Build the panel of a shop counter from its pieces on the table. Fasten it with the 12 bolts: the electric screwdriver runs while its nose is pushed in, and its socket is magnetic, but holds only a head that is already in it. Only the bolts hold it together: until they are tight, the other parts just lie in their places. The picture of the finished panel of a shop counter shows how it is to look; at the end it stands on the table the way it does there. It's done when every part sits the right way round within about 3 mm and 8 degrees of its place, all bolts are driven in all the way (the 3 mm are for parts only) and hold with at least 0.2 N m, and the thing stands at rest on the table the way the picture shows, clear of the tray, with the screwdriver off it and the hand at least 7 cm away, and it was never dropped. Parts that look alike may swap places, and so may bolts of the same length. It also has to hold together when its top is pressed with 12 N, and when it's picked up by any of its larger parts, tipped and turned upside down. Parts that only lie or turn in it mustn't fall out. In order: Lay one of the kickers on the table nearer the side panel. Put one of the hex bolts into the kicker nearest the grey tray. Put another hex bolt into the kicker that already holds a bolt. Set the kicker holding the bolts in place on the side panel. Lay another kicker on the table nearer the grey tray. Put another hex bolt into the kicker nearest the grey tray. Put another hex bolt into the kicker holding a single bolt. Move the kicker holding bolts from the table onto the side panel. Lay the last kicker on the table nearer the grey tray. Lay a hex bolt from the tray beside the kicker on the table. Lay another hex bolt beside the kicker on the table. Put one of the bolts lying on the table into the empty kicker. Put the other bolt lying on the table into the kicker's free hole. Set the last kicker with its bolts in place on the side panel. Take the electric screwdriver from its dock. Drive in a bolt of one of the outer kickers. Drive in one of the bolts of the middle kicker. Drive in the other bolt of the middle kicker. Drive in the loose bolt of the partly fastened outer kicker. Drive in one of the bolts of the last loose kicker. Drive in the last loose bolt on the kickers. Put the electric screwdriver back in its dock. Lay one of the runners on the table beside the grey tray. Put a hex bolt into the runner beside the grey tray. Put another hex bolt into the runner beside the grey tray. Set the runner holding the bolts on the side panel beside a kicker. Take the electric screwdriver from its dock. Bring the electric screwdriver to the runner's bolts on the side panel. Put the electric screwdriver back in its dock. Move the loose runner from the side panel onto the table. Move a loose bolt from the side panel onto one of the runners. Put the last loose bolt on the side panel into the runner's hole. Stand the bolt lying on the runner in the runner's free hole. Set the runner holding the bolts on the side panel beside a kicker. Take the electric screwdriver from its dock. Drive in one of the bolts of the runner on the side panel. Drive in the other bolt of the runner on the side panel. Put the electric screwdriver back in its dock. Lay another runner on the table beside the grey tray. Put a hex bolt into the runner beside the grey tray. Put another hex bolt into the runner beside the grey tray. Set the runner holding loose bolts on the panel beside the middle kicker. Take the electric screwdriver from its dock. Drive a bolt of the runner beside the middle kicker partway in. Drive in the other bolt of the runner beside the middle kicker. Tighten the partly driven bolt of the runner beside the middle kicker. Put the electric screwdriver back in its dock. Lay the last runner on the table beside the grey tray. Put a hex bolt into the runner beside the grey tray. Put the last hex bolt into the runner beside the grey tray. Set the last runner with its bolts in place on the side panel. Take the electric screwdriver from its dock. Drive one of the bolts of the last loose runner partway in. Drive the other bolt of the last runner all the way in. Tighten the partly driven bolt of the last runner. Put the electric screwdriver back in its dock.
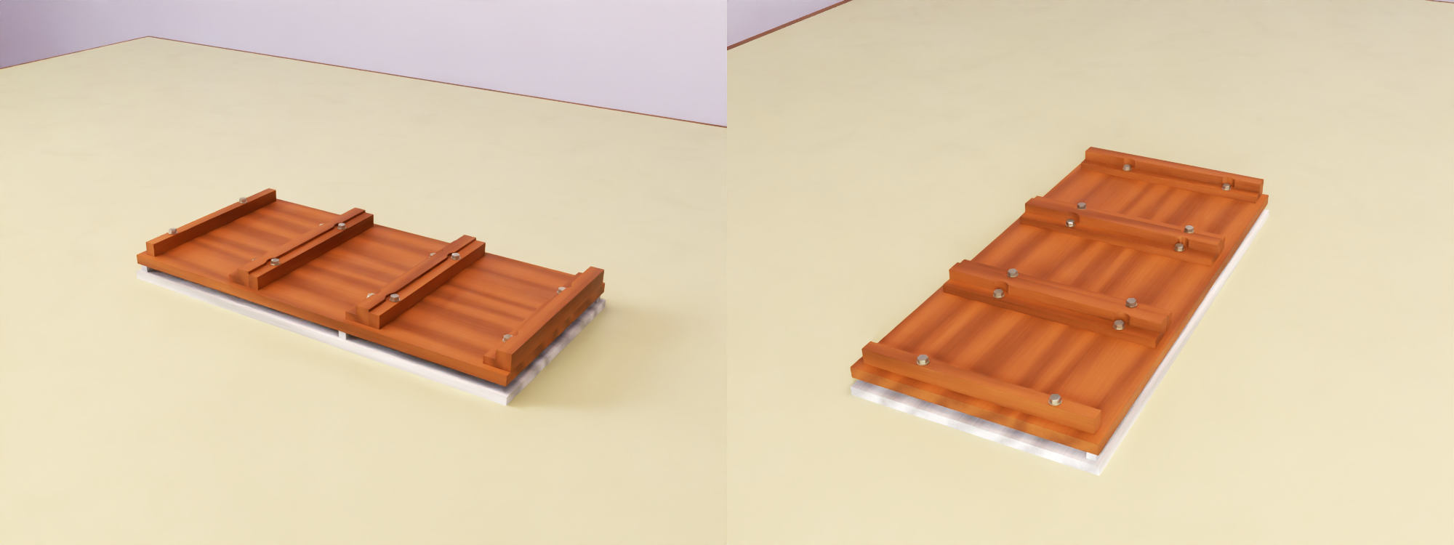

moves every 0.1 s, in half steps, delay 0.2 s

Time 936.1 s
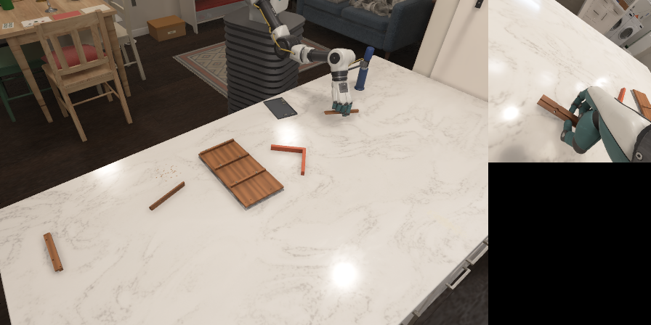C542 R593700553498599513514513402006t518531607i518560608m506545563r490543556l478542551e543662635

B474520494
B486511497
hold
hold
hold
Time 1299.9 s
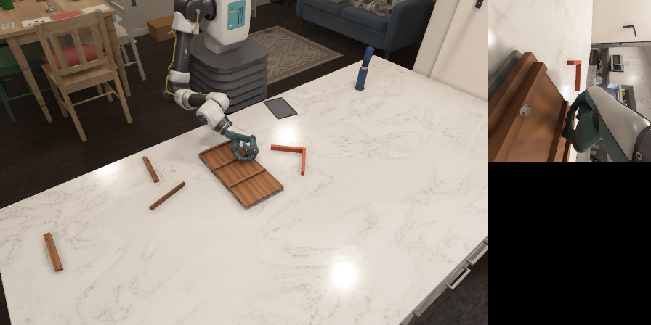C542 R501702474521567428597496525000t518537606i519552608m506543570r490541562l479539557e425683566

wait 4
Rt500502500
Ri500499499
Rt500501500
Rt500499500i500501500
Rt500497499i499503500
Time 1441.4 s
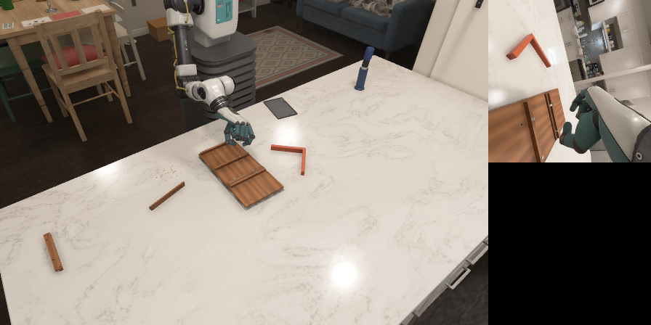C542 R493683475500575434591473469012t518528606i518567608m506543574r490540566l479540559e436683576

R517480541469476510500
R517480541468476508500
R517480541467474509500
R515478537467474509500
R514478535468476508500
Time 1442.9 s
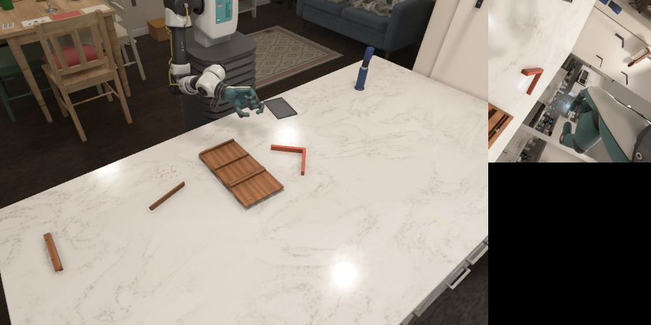C542 R506667500541512410591501542012t518528606i518567608m506543574r490540566l479540559e424688593

hold
hold
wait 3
R499496503
R499496503498500501500
hold
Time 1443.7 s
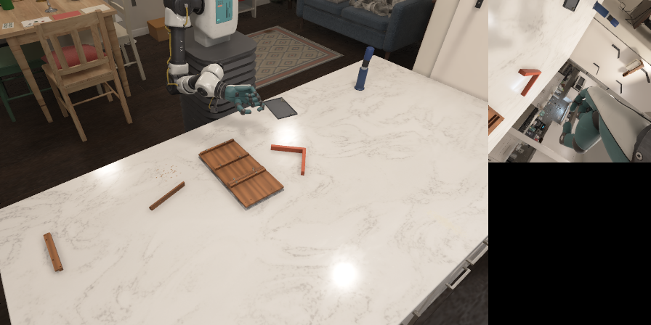C542 R507667501545509411589504546012t518528606i518567608m506543574r490540566l479540559e422688593

B500501500
B499506502
B498513506
B497521509
B495529512
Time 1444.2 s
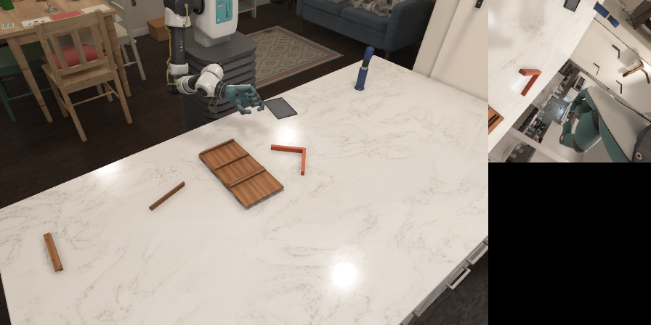C542 R509667503546509412589504546012t518528606i518567608m506543574r490540566l479540559e425688595

B494537515
B493544518
B492549520
B491554522
B490559525
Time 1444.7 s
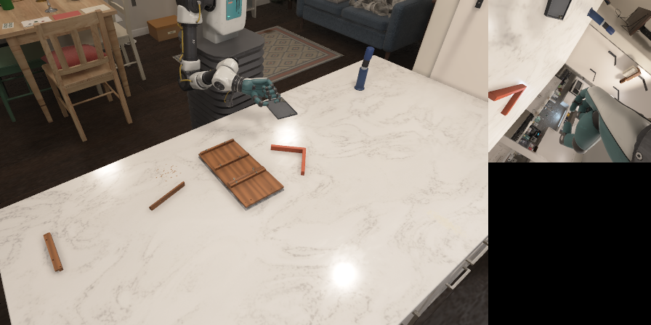C542 R529666518550509414586504550012t518528606i518567608m506543574r490540566l479540559e442688608

B489563526
R502496504 B489566527
B489567528
B489567528
B488567528
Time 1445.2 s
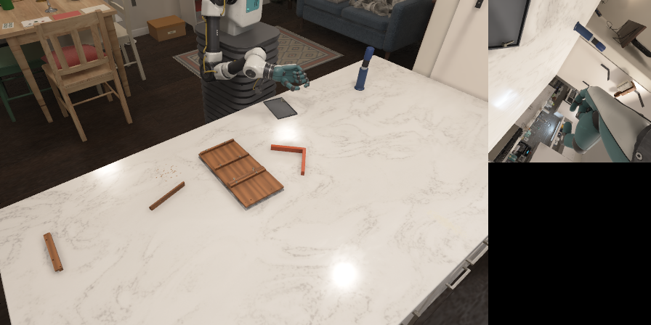C542 R562666550558509419581504558012t518528606i518567608m506543574r490540566l479540559e467688631

B488566528
B489563527
B490560525
B491556523
B492552521
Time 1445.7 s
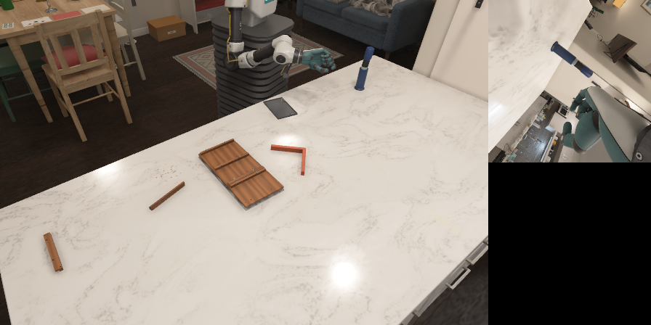C542 R594666586566508425575504566012t518528606i518567608m506543574r490540566l479540559e491688656

R499496503500500500500 B493545518
B493539516
B494532514
R498496501 B496524510
B498517507
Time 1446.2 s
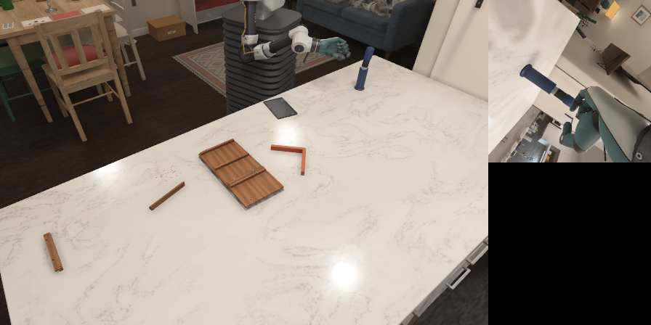C542 R614667614571509430570504571012t518528606i518567608m506543574r490540566l479540559e505688675

B499508504
hold
hold
hold
hold
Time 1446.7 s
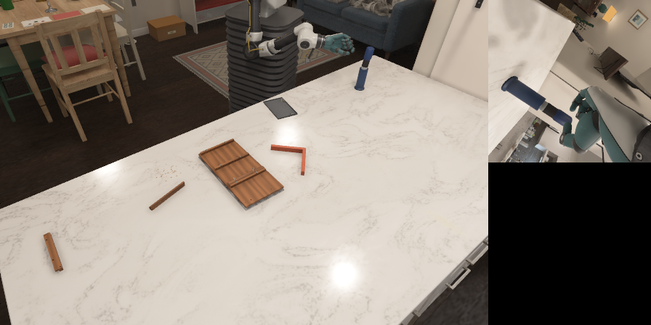C542 R619667621572509431569504572012t518528606i518567608m506543574r490540566l479540559e509688679

hold
hold
hold
hold
hold
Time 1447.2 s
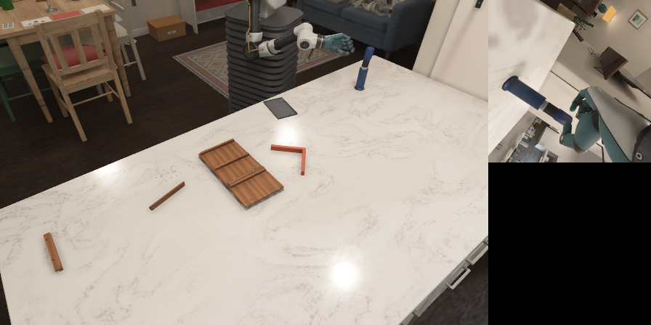C542 R619667621572509431569504572012t518528606i518567608m506543574r490540566l479540559e509688679

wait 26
Rt500499501i499501501m500500501
Rt500495507i499507508m500500508r500499503l500499501
Rt500483516i500520516m499506527r499499519l501497511
Rt500470516i501532514m498532545r498521547l500505534
Rt500468509i503529506m499554540r497555551l496536547
Rt499478501i502515500m502549523r498561534l491563532
Rt498490499i502505500m499533505r499546508l493557508
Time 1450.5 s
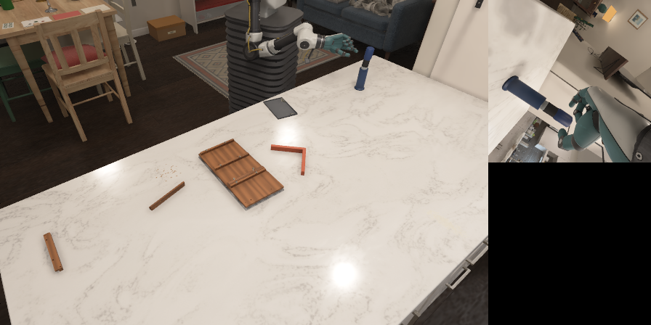C542 R619667621572509431569504572058t518504624i518596625m506559613r489547602l479538584e509688679

Rt498496499i502502500m499516500r500517498l497531494
Rr500508498l500511495
hold
hold
hold
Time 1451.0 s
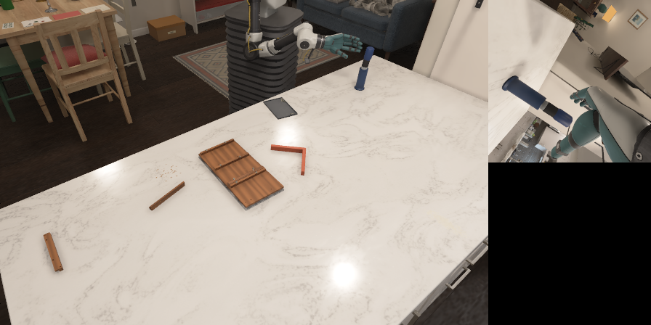C542 R619667621572509431569504572096t515488623i521606624m504606625r487606621l472604602e509688679

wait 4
R503496501t500504501i500495501m500495500r500495500l500497502
R511496499
R522496496t500506501i500495501m500495500r500495500l500497502
R535498490t499505501i500497501m499500500l500498501
R544498486t500510502i500494501m500499500
R551498483t499500500i500499500m500498500
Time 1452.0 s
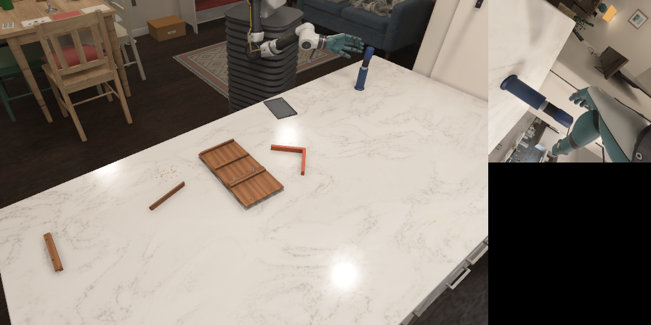C542 R623666620572509431569504572091t515494624i521600626m504601625r487601621l472600605e514688680

R555500476498500501500
R553500471t500496499
R548502465
R540502464
R535502466
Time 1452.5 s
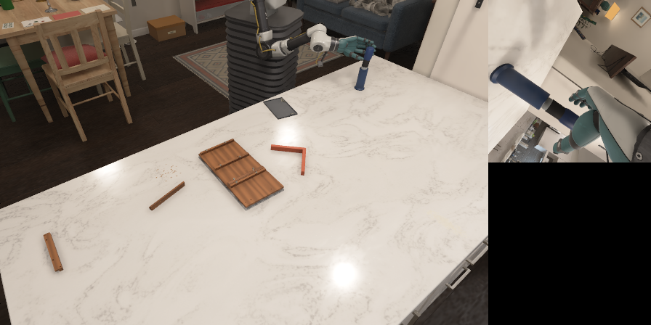C542 R636667613572509431569505572089t515495625i521599626m504599625r487600621l472598606e528685676

R530502470
R525500477
R521498484
R515494489
R508496494
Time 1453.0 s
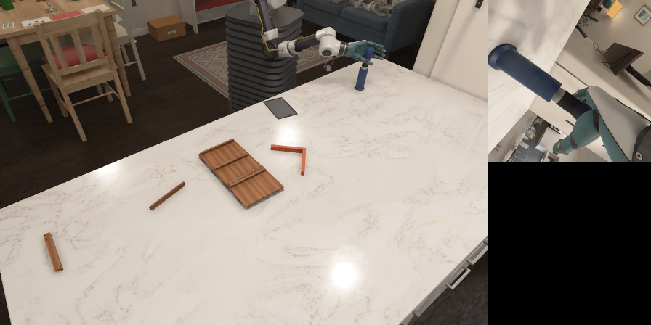C542 R643668605572508431569505572089t515495624i521599626m504599625r487600621l472598606e534681671

R504494498
hold
R501496502
hold
hold
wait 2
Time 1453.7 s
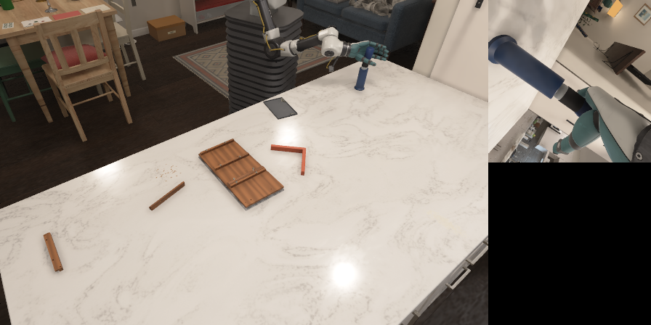C542 R645668604572509431569505572089t515495624i521599626m504599625r487600621l472598606e536681670

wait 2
Rt502504501i500490501m500497500r500499500
Rt508519502i500460492m500474495r500486500l500497501
Rt514544496i499442464m501447472r501457490l503471504
Rt513555486i499458442m501448451r502440460l506444488
Rt509547480i499485449m501469450r503455440l506444457
Rt505526484m500492469r502481454l509474445
Rt503511490i500503490l500495465
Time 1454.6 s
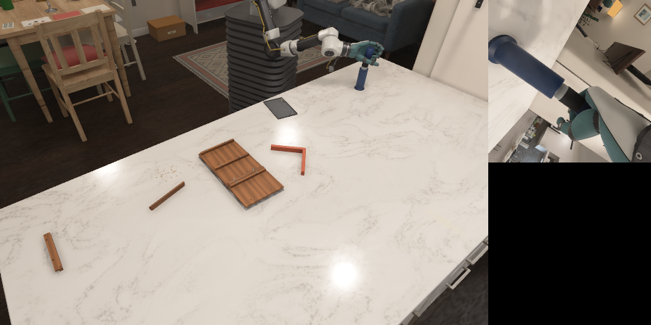C542 R645668604572508431569505572000t530551615i520538577m505540579r489538583l479541592e536681670

Rt502510491i501505490m500502489r500502490l499503485
Rt500508494i501506490m500502489r500503489l501504489
R499496507t501504497i501507489m500503489r500504488l500505490
Ri500507488m500504488r499505488l500506489
Ri500508487m500505487r499506487l502504493
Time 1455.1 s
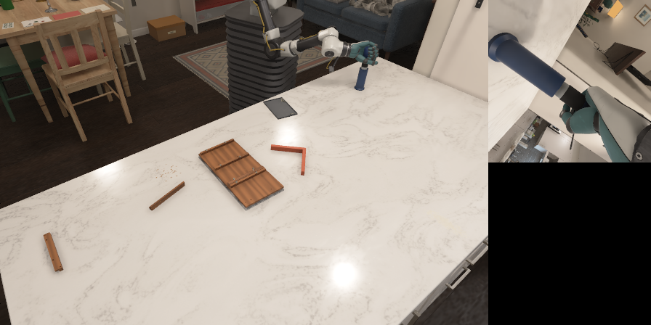C542 R645668603572508431569505573000t534561605i520536573m505536574r491533569l476536558e536680669

R499496507503502501500i500509487m500505486r499507486
Ri501509487m500506486r499508486l503504494
Rm500507486r499509486l503504494
Rm500508485r499509485l503505494
Ri500510487
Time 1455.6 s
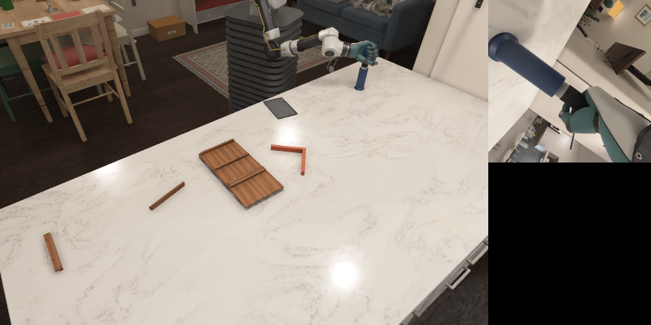C542 R645668603572508431569506572000t535560605i520535571m505535572r491532567l476535556e536680669

Rm500508485r499509485l504506494
hold
Rm500508485
hold
Rl504507495
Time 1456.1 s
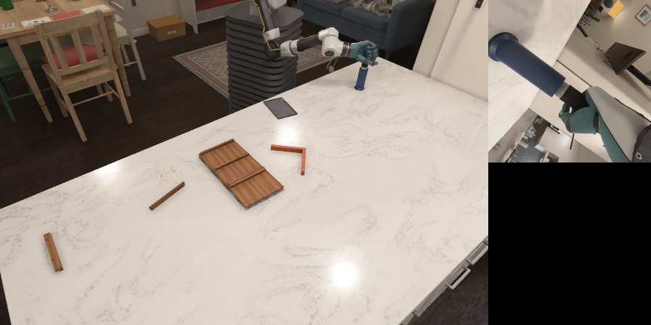C542 R645668603572508431569506572000t535560605i520535571m506535571r491531566l476535555e536680669

Rm500508485l505507495
Rl505508495
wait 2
Ri500510488
Rl506509495
Rm499508484
R499492507
R497484508
R499466507r499509485l507509495
R498446505
R500430500i499510488
R500420496l507510495
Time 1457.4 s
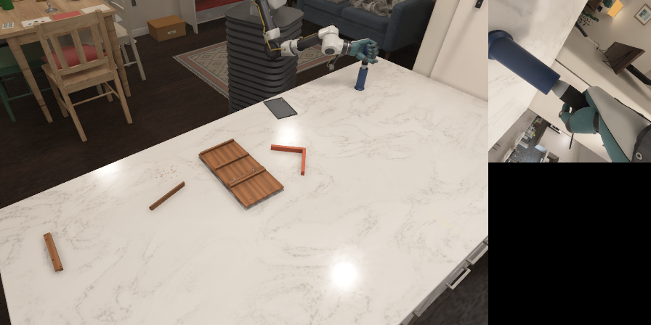C542 R645663604572508431569505572000t535560605i520535571m506535570r491531565l476535555e537680669

R501418497503500501500
R498420501l507510496
R488434499501494502500
R476452491501488502500r499510486
R458478480500480500500
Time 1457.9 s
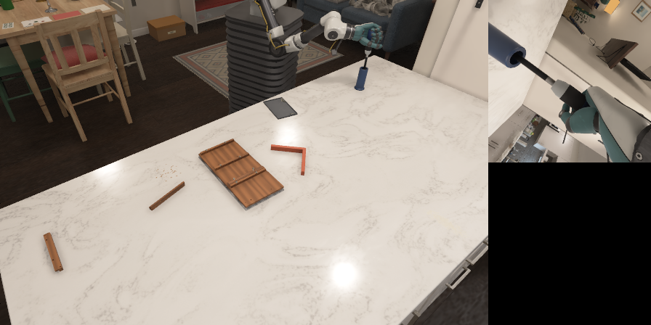C542 R644646603572509432568505573000t535560605i519535570m506534570r491531565l476535555e541676664

R441504472500472500500
R430524469500466500500
R428530469500462500500
R429530471501464502500
R435524473501468502500i500511489l507511497
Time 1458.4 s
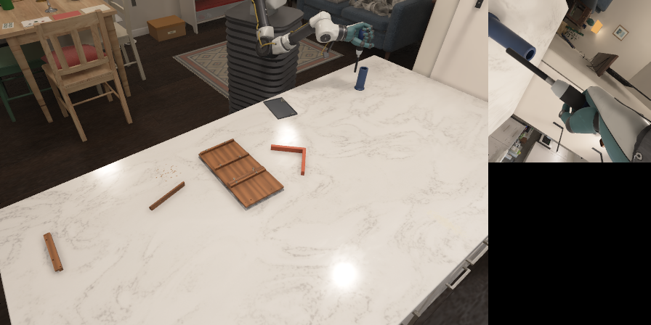C542 R631647597586509450550505587000t535560605i519535570m506534570r491531565l477535554e519668644

R445516477500474500500r498510487
R461510483500482500500m499508485
R479504492500490500500
hold
R499498503i501510488
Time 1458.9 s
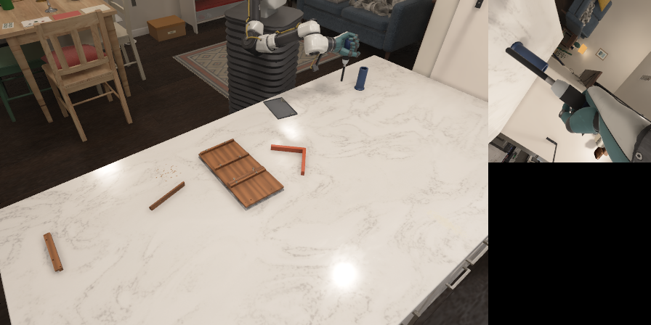C542 R620652592594509467533505594000t535561605i519535571m505535571r491531565l477535555e508659635

R499496503501498502500
Rl507511497
hold
hold
Rr499510487
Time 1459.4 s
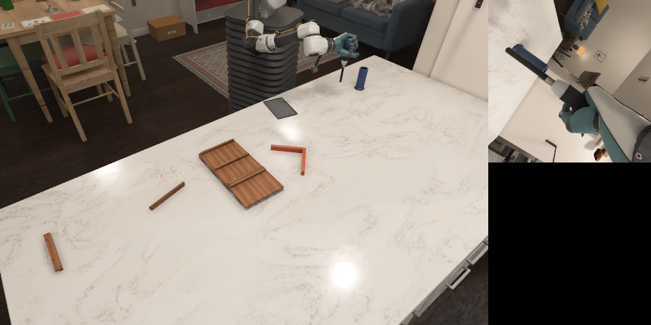C542 R620652592594510469531505595000t535561605i520535571m505535571r491531565l477535555e508658635

hold
Rl507511498
Rm500508485 B500499500
B500496500
B499492500
Ri501510489 B498488500
B498485500
B498481500
Rt499503498 B498478500
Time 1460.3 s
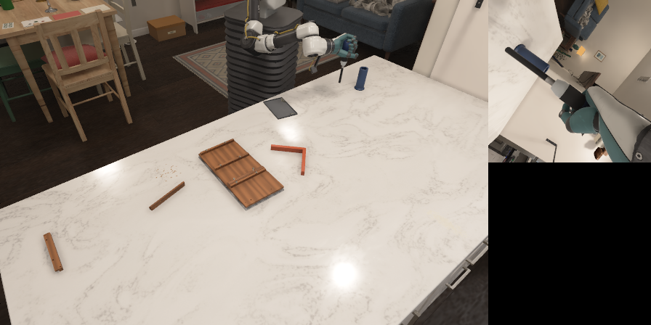C542 R617652589594510468531505595000t535561605i520535571m506535571r491531566l477535555e505658631

B497475500
B497471500
B496468500
B496465500
B496463499
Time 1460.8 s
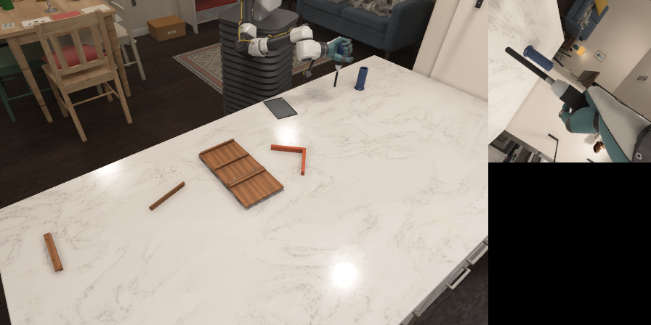C542 R609652579594509469531505595000t535561604i520535571m506535571r491531566l477535555e496658620

B496460499
Ri500510488 B495458500
B494455500
B494453500
B494451500
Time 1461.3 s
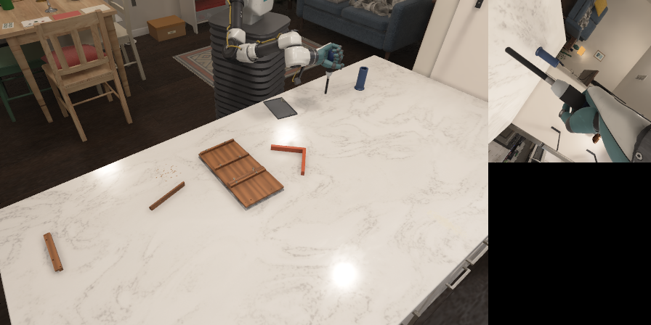C542 R594652561594510468531504595000t535561604i520535571m506535571r491531566l477535555e482658604

B495450500
B494448499
B494446499
Rm499508485 B494446500
B494445500
